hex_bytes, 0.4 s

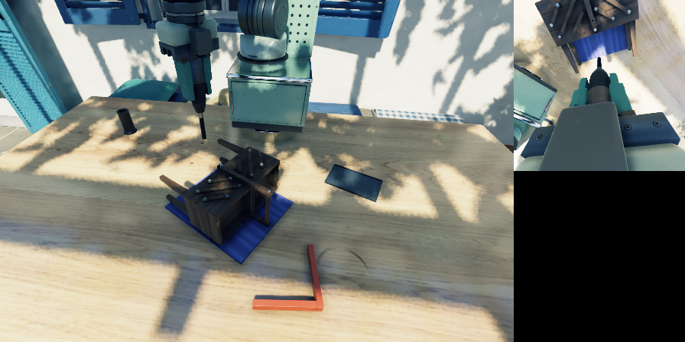R -120 204 480, -1 100 0, -69 0 -72, 32. Camera 502, 1 66 75, 100 -1 0

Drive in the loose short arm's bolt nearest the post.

A4F7FA8CD80780A6D3FFF
